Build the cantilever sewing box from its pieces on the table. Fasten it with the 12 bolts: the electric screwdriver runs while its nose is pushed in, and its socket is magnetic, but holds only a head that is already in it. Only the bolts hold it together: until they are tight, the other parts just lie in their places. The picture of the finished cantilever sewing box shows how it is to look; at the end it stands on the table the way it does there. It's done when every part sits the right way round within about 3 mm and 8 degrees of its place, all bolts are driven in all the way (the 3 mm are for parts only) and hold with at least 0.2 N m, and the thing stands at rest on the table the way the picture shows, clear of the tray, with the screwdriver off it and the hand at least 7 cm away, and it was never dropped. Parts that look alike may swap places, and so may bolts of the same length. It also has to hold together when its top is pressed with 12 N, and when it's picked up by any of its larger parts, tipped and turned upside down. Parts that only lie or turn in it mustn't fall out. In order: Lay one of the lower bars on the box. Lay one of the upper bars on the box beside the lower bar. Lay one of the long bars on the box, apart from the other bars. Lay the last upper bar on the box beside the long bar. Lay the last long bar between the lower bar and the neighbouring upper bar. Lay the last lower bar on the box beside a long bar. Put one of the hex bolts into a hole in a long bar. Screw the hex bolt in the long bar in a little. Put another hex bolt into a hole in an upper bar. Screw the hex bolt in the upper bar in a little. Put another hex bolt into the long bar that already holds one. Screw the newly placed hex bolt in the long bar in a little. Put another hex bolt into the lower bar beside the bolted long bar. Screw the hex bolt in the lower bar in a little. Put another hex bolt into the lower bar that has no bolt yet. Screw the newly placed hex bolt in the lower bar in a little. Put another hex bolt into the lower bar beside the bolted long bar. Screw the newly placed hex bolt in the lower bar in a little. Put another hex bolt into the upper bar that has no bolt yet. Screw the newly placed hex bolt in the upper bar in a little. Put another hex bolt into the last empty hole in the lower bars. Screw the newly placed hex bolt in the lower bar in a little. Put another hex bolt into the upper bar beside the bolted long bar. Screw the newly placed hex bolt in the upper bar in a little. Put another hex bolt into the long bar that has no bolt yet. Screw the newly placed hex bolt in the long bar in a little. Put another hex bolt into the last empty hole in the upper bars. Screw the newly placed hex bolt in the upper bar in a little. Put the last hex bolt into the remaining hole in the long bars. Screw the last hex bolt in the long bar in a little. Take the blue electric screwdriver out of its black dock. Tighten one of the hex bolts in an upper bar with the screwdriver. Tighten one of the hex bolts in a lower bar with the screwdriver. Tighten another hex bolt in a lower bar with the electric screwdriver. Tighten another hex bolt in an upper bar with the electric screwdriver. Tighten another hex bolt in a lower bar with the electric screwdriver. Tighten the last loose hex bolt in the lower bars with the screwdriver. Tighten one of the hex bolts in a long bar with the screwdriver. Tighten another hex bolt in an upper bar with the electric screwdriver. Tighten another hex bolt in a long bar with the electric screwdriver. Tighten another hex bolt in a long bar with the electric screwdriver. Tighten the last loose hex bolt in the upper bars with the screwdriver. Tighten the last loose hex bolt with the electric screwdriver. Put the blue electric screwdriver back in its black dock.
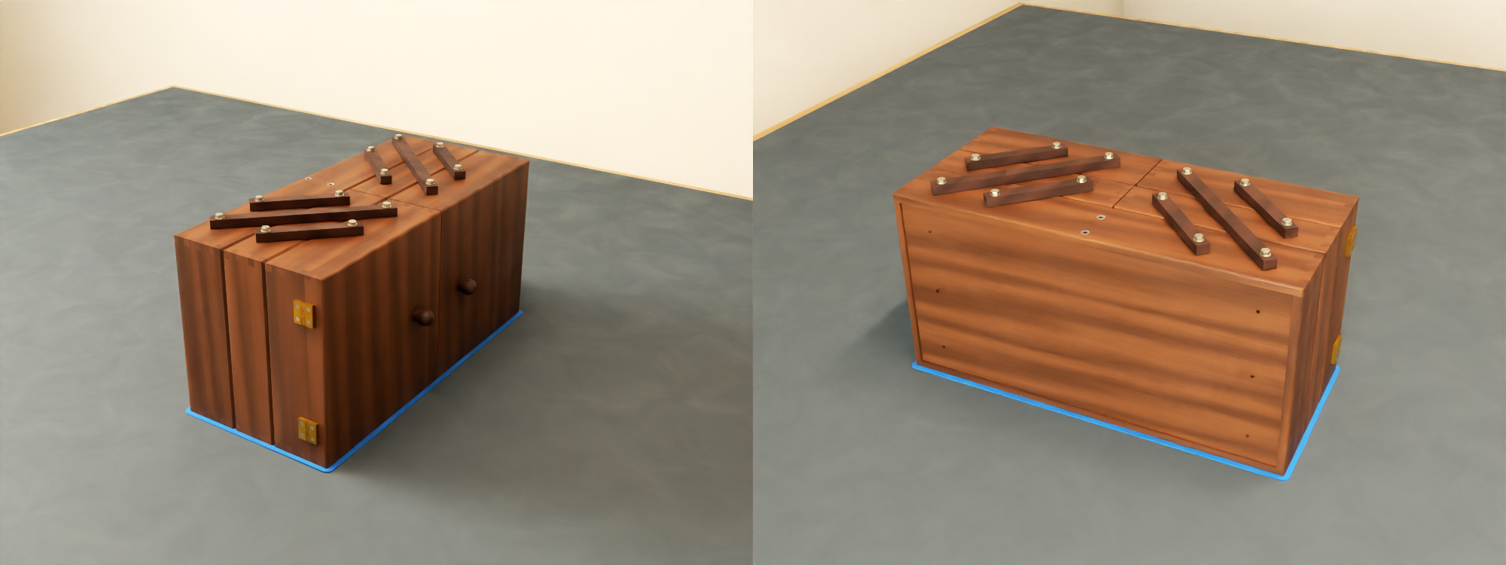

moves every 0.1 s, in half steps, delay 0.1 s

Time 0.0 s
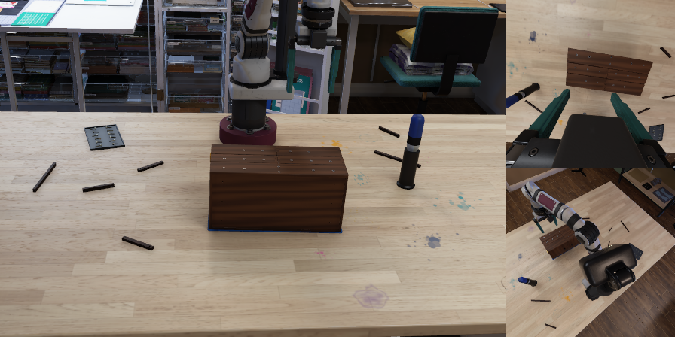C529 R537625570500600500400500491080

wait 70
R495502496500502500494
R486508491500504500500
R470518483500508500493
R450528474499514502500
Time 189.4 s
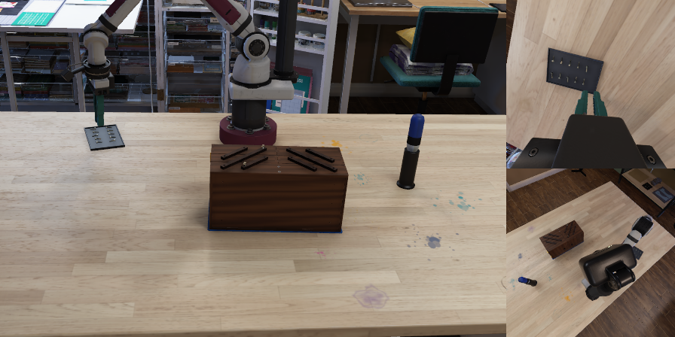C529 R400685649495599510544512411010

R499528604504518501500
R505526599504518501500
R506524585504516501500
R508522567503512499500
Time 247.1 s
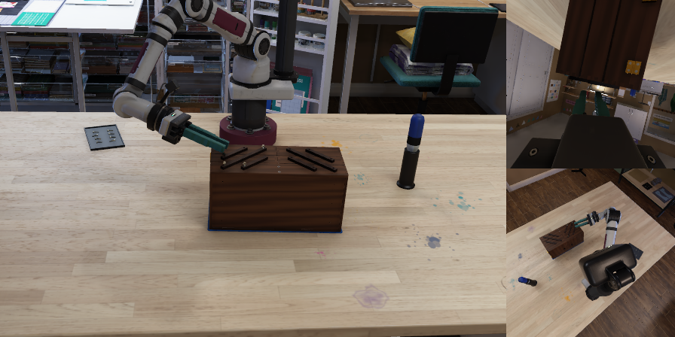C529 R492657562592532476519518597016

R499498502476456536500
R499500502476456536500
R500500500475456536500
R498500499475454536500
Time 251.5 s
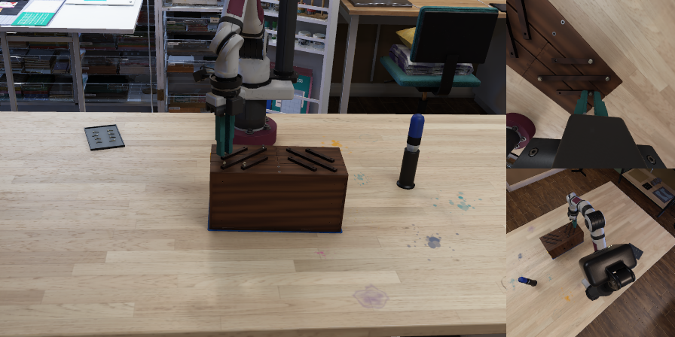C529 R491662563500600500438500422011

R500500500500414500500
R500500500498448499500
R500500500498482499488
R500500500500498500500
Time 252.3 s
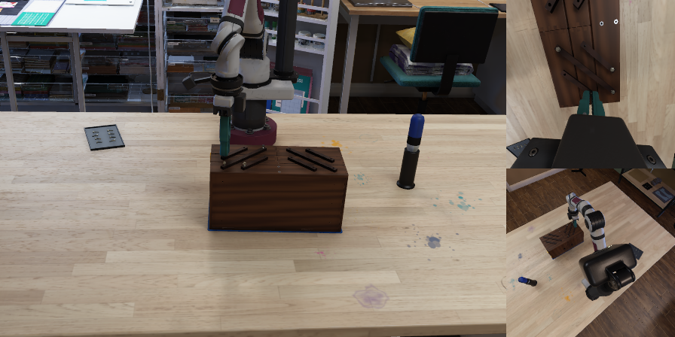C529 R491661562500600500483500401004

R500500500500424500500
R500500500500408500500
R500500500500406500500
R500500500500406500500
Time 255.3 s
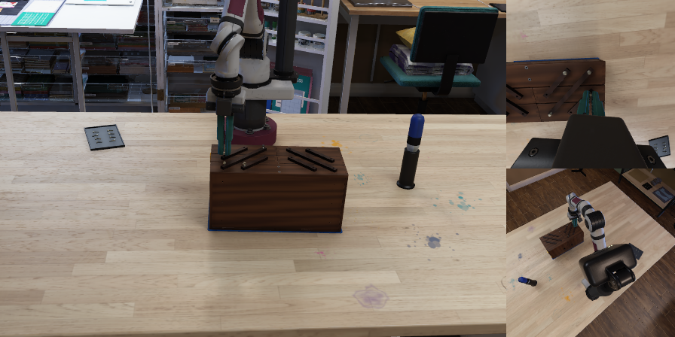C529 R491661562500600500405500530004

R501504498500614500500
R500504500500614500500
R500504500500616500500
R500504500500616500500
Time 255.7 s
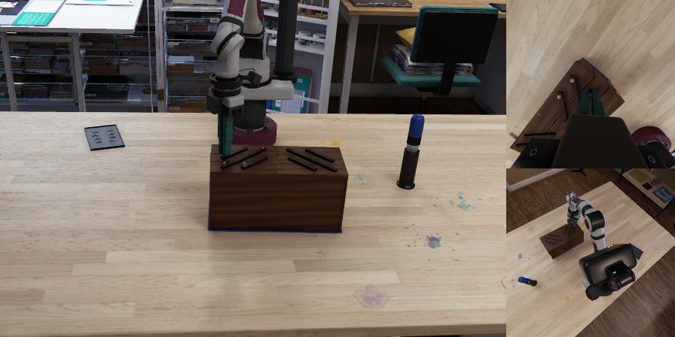C529 R492662562500600500449500586004

R498504499500614500500
R500504500500614500500
R500504500500614500500
R500504500500614500500
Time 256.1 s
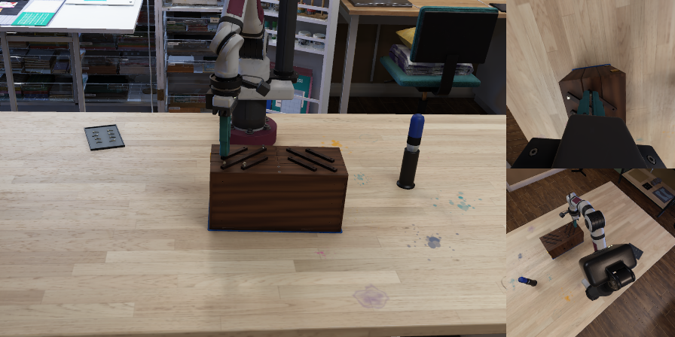C529 R491662562500600500540500592004

R500504500500614500500
R500504500502614501500
R500504500502614501500
R500504500500614500500
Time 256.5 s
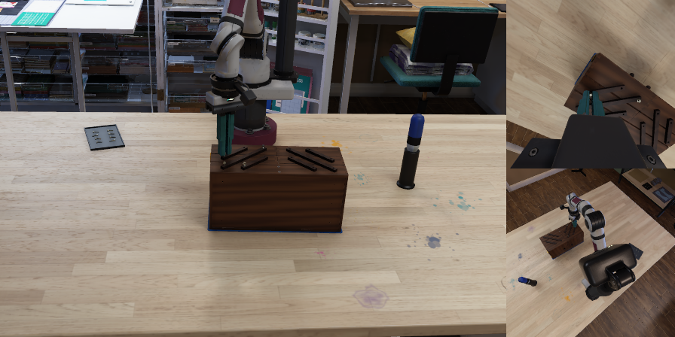C529 R491662562500600500595500532004

R500504500500604500500
R500504500500564500500
R500504500500524500500
hold
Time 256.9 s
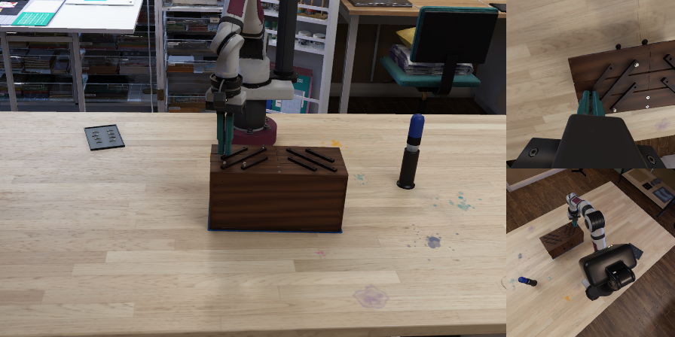C529 R491662562500600500597500474004

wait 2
R500502500
R501498498
R501496498
hold
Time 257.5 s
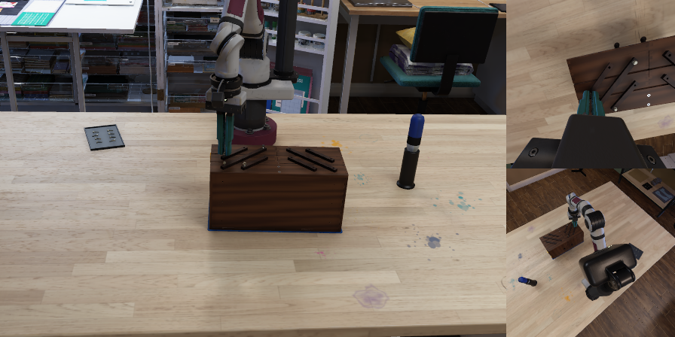C529 R491662562500600500596500474004

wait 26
R499496497500500500515
R499496497500500500509
hold
R500498500
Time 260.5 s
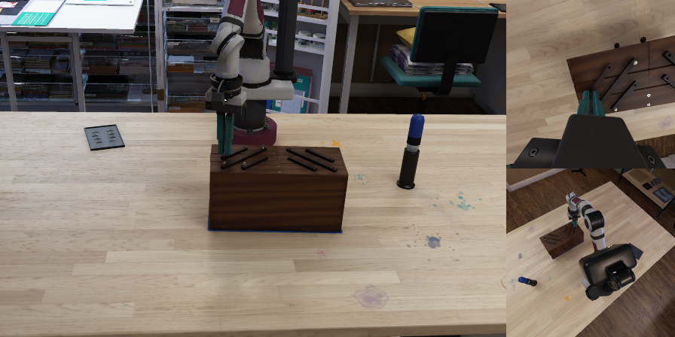C529 R491661561500600501596500474017

hold
hold
R500498500
R497492501
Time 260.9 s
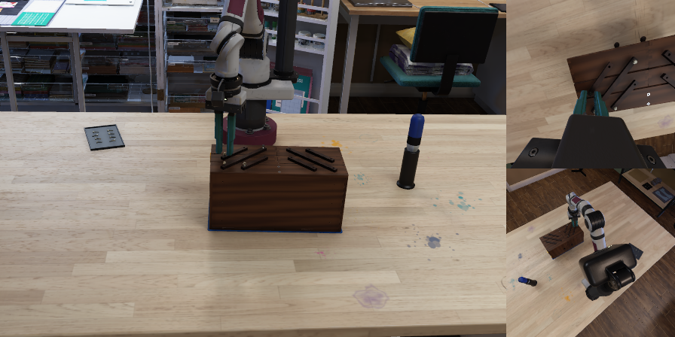C529 R491661561500600500596500474013

R493484502500502500500
R479474505500506500503
R460470511500508500500
R434476519502512501500
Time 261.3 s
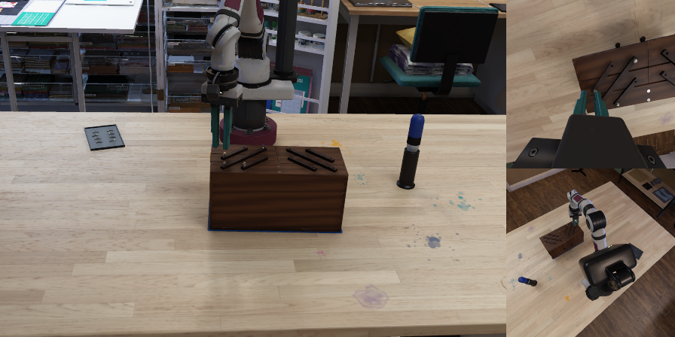C529 R487657562500600500596500471016

R415486525504518501496
R403502533504520501500
R399518540504520501495
R398526547504522501500
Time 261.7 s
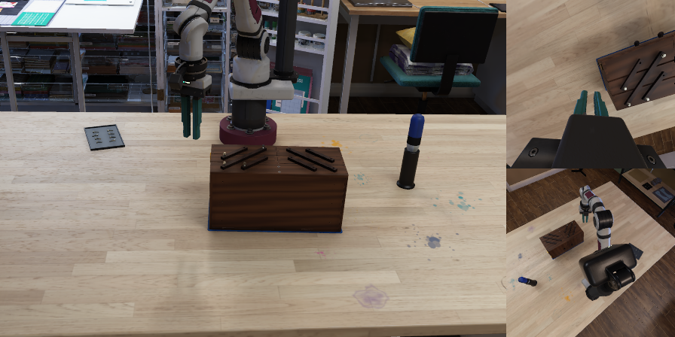C529 R469655568500600502591500459011

R399528551504522501500
R404530555504522501500
R411534559504522499500
R416536568504522499500
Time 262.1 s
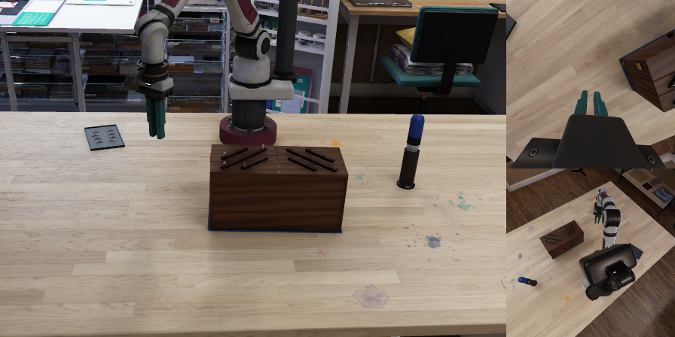C529 R446662581502600504582500443011

R418534575504522501503
R423536579504520501500
R427538578504520499497
R430540583504522499500
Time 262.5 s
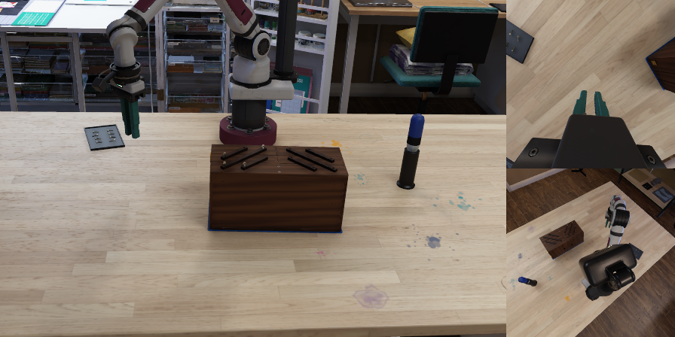C529 R430670597505600505573500431014

R430540588504522499500
R439540593504522499500
R449540594504522499500
R455538596504522499500
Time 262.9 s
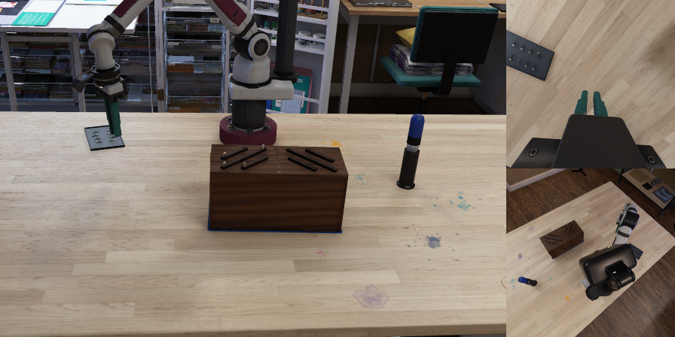C529 R418677614507600506562501422011

R460536600503522499500
R465536604503522499500
R470538606503522499500
R479538607503522499500
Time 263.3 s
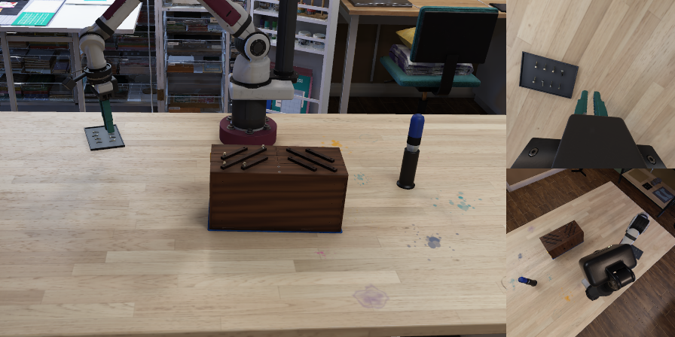C529 R409686638510599505547500412011

R486536603503520499500
R492534588503518499500
R494530570503514499500
R497522544503508499500
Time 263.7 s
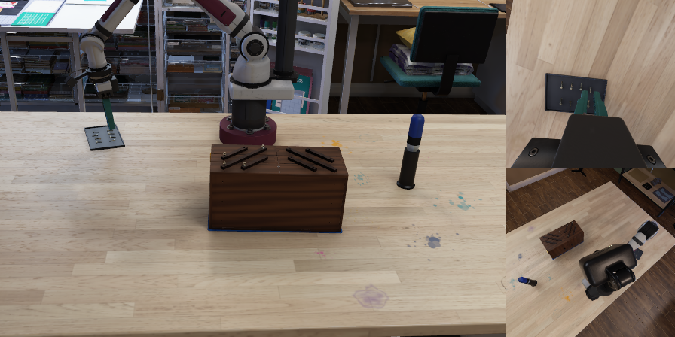C529 R407692655512599504535499406011

R501514522503504499500
R501508509
hold
hold
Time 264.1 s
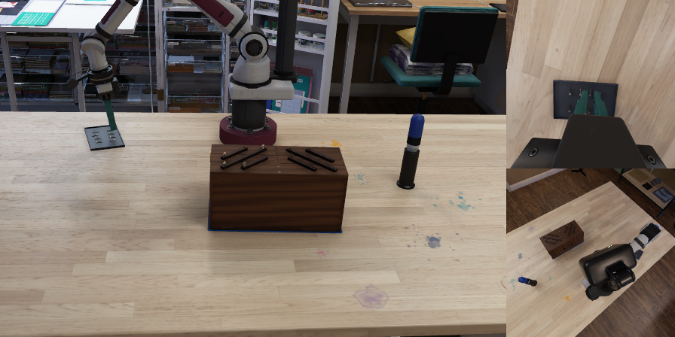C529 R407695660513599505533500406011

hold
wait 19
R498502499
R494506498
R491514497
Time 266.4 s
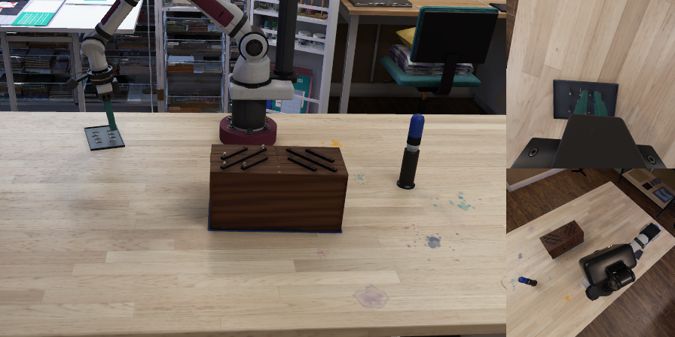C529 R406695659513599505533500406011

R484520496
R484524496
R489522496
R495518496
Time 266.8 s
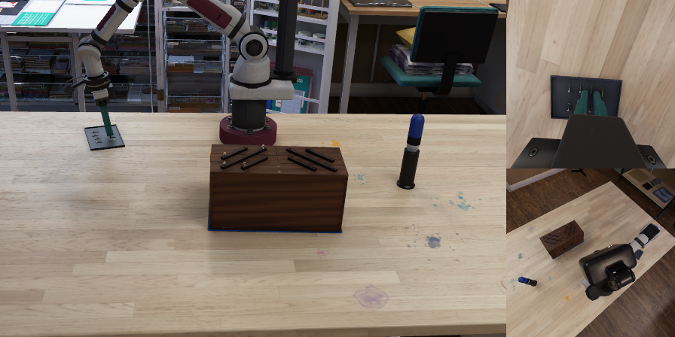C529 R404700659514599505533500406011

R497514497
R499512497
hold
R500504500499500502489
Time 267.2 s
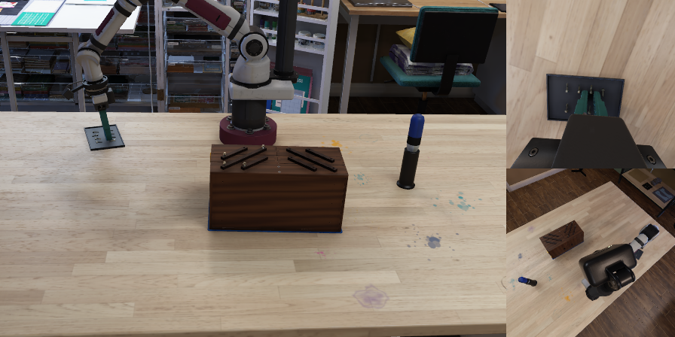C529 R403702658513599505533500406011

hold
hold
R500504500
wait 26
R500502500
R500498500
R500492500
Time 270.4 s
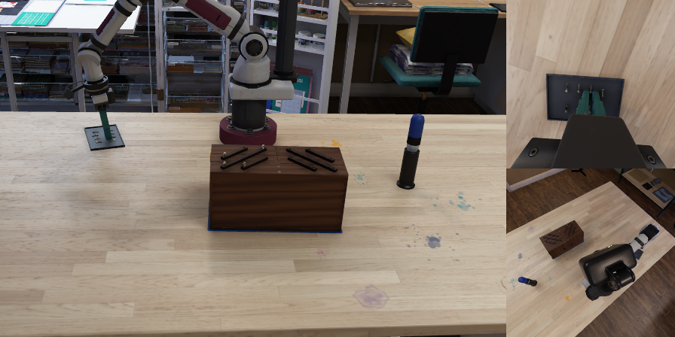C529 R403702658513599505533500406006

R500482500
R503476492499498497500
R508470484497494497500
R518466466494486494500
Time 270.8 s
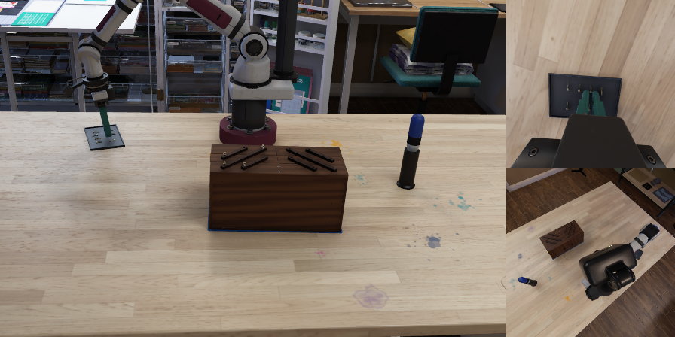C529 R404698657513599504534500406006

R530466447489480490500
R540464429483472488500
R550460418479466486500
R561456413478464486500
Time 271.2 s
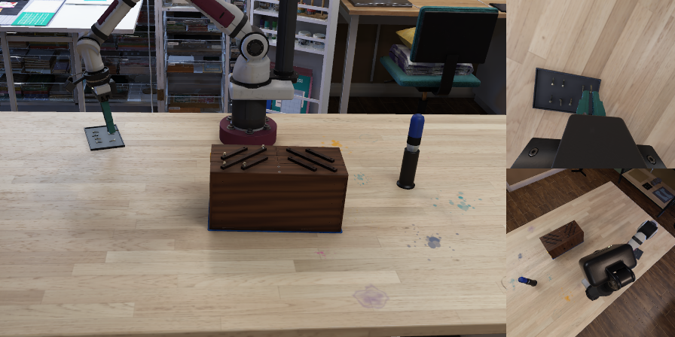C529 R410690645519598499549490414006

R568454412476462485500
R571454413474462484500
R575452414474462484500
R578452418471464485500
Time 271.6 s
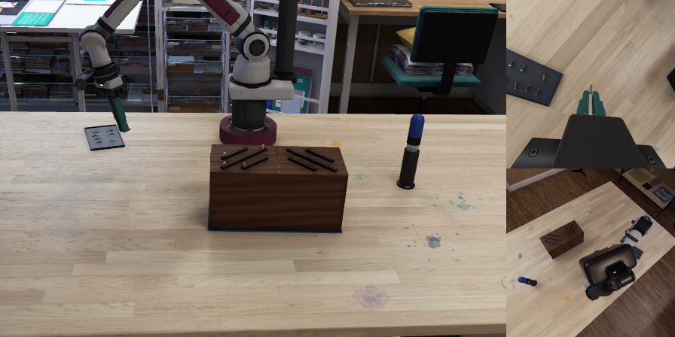C529 R425681627530595490569471433006

R580452418471464485500
R577452421471462485500
R576454425469462487500
R577456428467464486500
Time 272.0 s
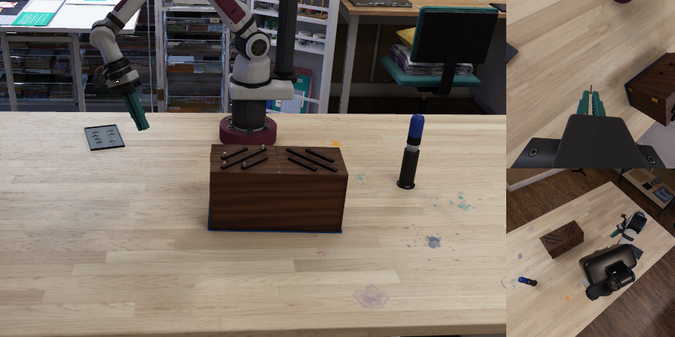C529 R439672612540590483579457457006

R581456429466466488500
R584456430466466488500
R588456432464466489500
R591458435462466488500
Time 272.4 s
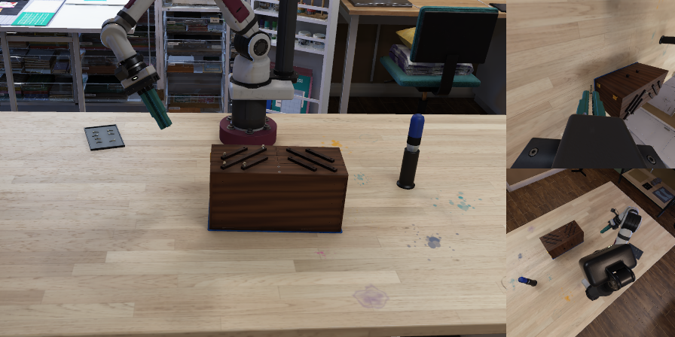C529 R458662595554580475582443494006

R593458436459466490500
R596462441458466492500
R597464443457468491500
R597470448455468490500
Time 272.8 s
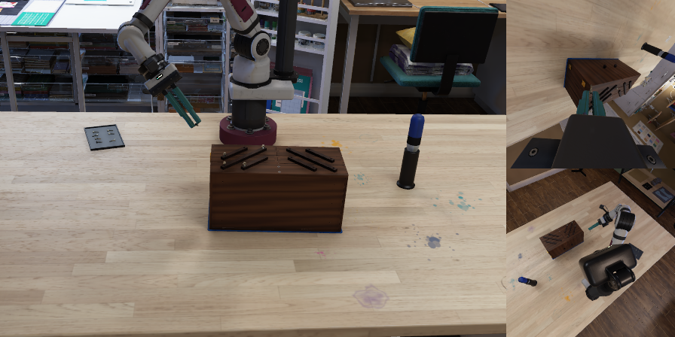C529 R478653582565569468576442531006

R598476450452470491500
R602482453450472493500
R605486455448472492500
R607496457445474493500
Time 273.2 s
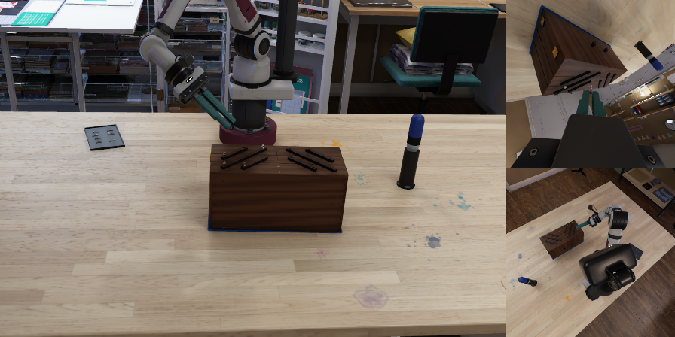C529 R500649572576553463562455564006

R607508462443478494500
R596520469446482496500
R583526476452486498500
R562530486462492499500
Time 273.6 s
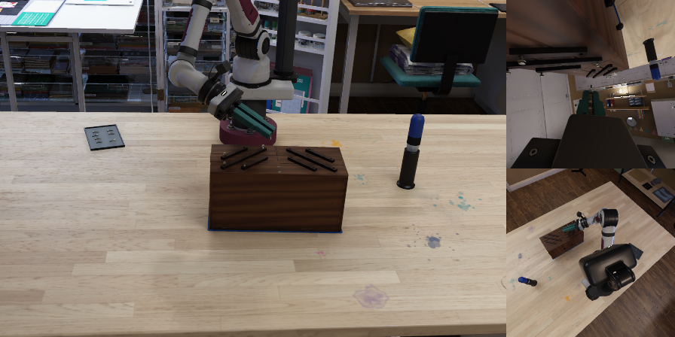C529 R521651564584535459549483586006

R541530491472496501500
R523526495485498501500
R509518499
hold
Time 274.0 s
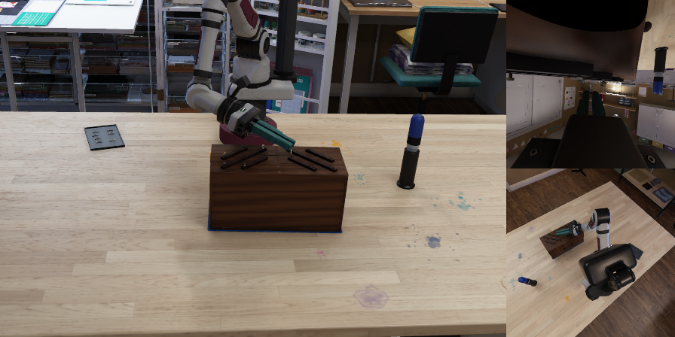C529 R529656563586528457546498589006

hold
hold
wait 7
R500502500
R502504501
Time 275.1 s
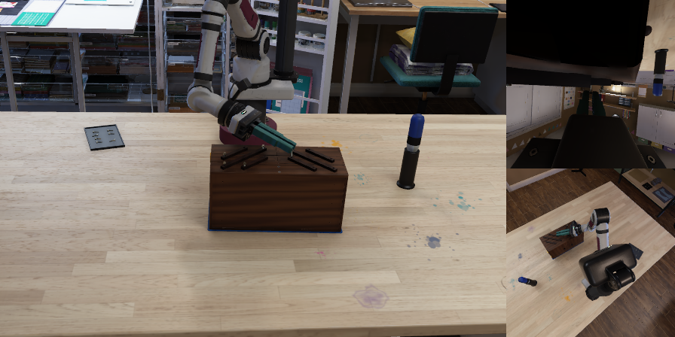C529 R529657563586528457546498589006

hold
R500504500
R500504500
R500504500
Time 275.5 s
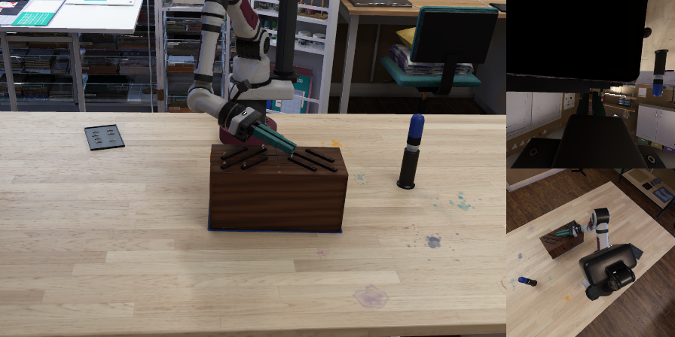C529 R530658563586528457546498589006

R499504502
hold
R500500500
hold
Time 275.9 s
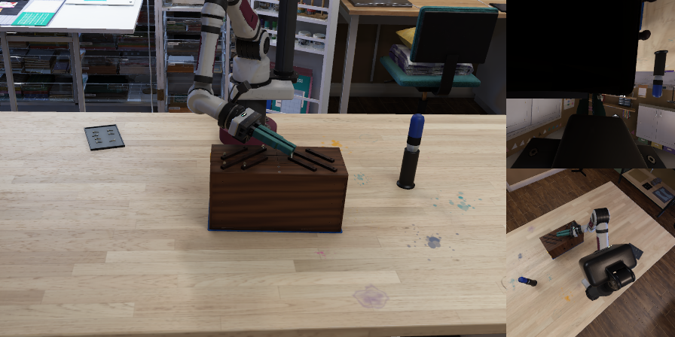C529 R530658563586528457546498589006

hold
hold
R500504500
R501508498
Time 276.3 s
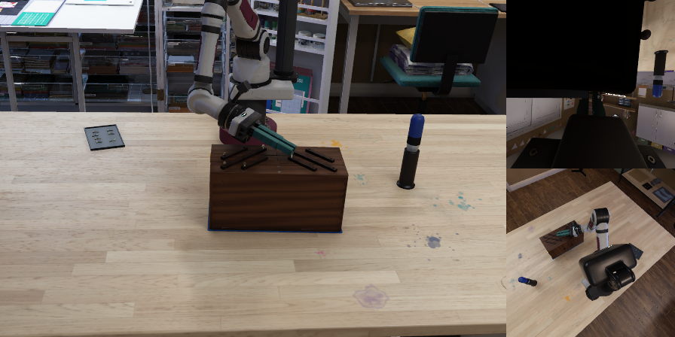C529 R530658563586528457546498589006

hold
hold
hold
hold
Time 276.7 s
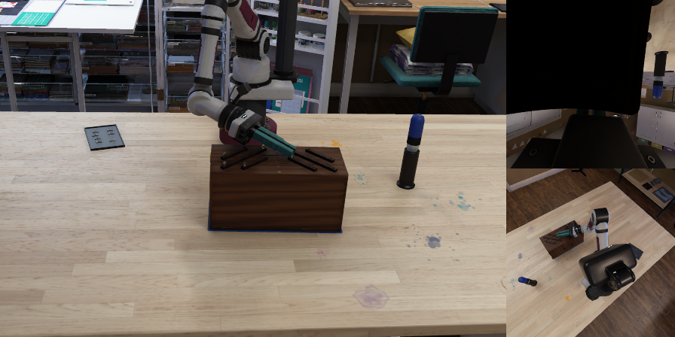C529 R530659563586528457546498589006

hold
hold
R500504500
R501506498
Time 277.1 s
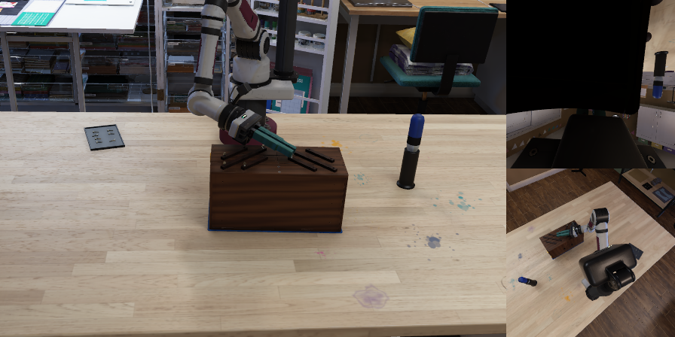C529 R530659563586528457546498589006

hold
hold
hold
hold
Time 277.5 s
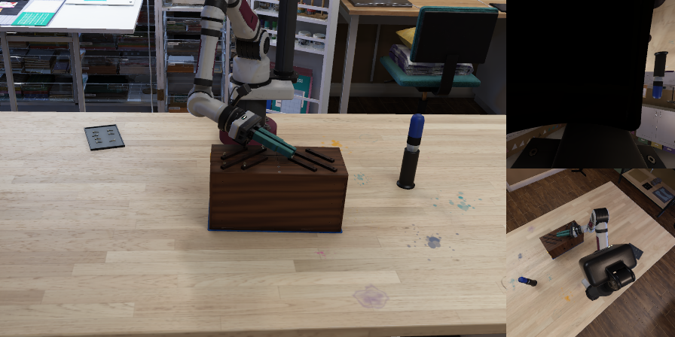C529 R530660563586528457546498589006

hold
R501502498499500502514
R501502498499500502507
hold
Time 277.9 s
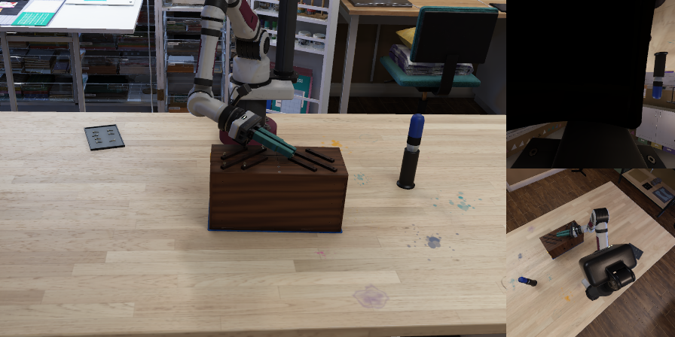C529 R530660563586529457545498589016

hold
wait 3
R500498500
R500494500498498499500
R501490503495492502505
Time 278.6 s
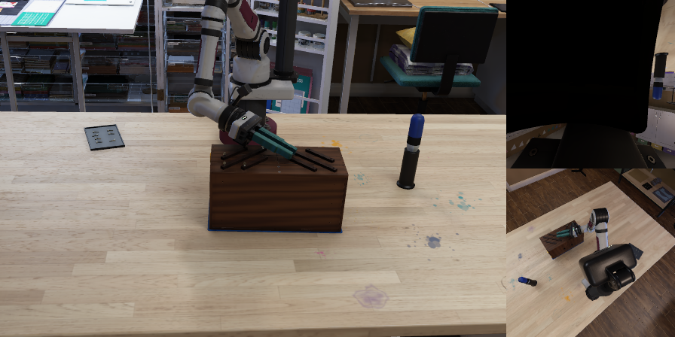C529 R530660563586529457545499589013

R501488503491484507503
R501490503486474514500
R501492503481464519500
R501494504477458524500
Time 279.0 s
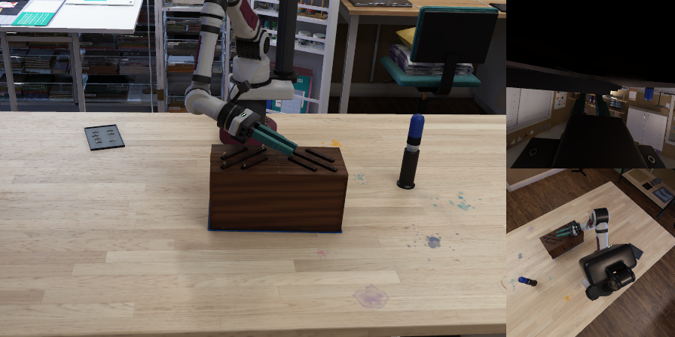C529 R530658563589532467532509594016

R501496504473452527500
R499498504472450526500
R497500503472450526500
R497498501470452525500
